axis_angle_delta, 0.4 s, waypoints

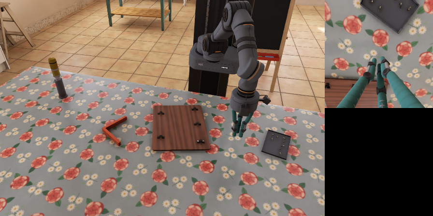R 573 218 53, 0 2 -100, 42 91 2, 15. Base. Camera 1396 161 766, -76 -25 -60, -31 95 -1

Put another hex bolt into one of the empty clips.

position: -5.9 15.2 -1.0; rotation: -0.11 -0.03 0.99 15.6
base: 0.0 0.0 0.0
